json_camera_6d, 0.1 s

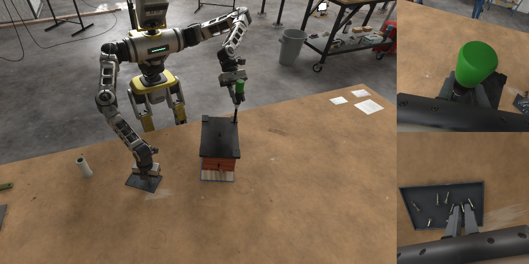R -225 230 1108, 0 71 71, 99 12 -11, 9. L 171 -138 1019, 25 96 -10, -95 22 -23, 29. Base. Camera 960, 0 -71 -71
{"right": {"position": [-0.225, 0.230, 1.108], "rotation": [0.162, -0.697, 0.698, 0.987, 0.115, -0.114], "gripper": 0.009}, "left": {"position": [0.171, -0.138, 1.019], "rotation": [0.195, -0.149, -0.969, -0.949, 0.222, -0.225], "gripper": 0.029}, "base": [0.000, 0.000, 0.000]}

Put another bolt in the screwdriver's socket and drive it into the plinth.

{"right": {"position": [-0.225, 0.231, 1.109], "rotation": [0.162, -0.698, 0.698, 0.987, 0.114, -0.114], "gripper": 0.009}, "left": {"position": [0.171, -0.139, 1.019], "rotation": [0.195, -0.149, -0.969, -0.949, 0.222, -0.225], "gripper": 0.000}, "base": [0.000, 0.000, 0.000]}
